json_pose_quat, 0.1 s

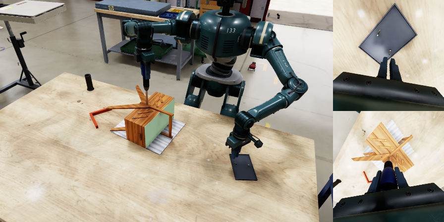R 495 -223 337, 0 0 -100, 56 83 0, 35. L 521 250 48, 0 0 -100, 84 -55 0, 8. Base. Camera 1315 269 860, -72 -34 -61, -43 90 1
{"right": {"position": [0.495, -0.223, 0.337], "rotation": [0.002, -0.296, -0.955, -0.001], "gripper": 0.035}, "left": {"position": [0.521, 0.250, 0.048], "rotation": [0.001, -0.880, -0.475, -0.003], "gripper": 0.008}, "base": [0.000, 0.000, 0.000]}

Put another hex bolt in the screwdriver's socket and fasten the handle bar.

{"right": {"position": [0.495, -0.223, 0.331], "rotation": [0.004, -0.295, -0.955, 0.000], "gripper": 0.001}, "left": {"position": [0.522, 0.250, 0.048], "gripper": 0.009}}
